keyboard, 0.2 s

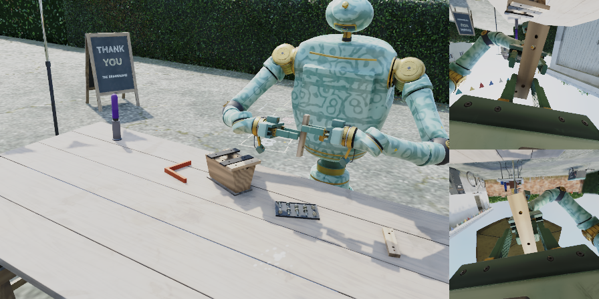R 259 424 1199, 86 0 -52, 51 18 84, 54. L 286 396 1191, -86 0 52, -51 -18 -84, 30. Base. Camera 692, 2 38 93, 100 -4 0

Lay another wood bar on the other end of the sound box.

L> x10
